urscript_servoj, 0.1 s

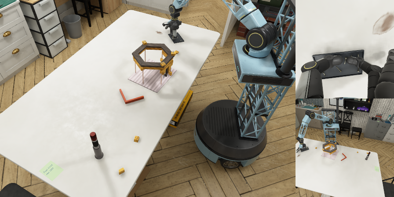R joints 41 55 -4 91 2 31 28, 597 -521 8, 2 -7 -100, 30 -95 7, 9, tips 0 -18 158, 30 125 157, 0 14 160, -30 124 157. Torso joints 504. Base. Camera 581 1306 1154, 9 -67 -73, -99 -13 0
servoj([0.7092, 0.9547, -0.0666, 1.5805, 0.0269, 0.5466, 0.4951])
rq_move(240)
set_thumb([0.000, -0.018, 0.158])
set_index([0.030, 0.125, 0.157])
set_middle([0.000, 0.014, 0.160])
set_ring([-0.030, 0.124, 0.157])
set_torso([0.504])
set_base([0.000, 0.000, 0.0000])

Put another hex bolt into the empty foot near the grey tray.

rq_move(255)
set_thumb([0.000, -0.013, 0.158])
set_middle([0.000, 0.009, 0.160])
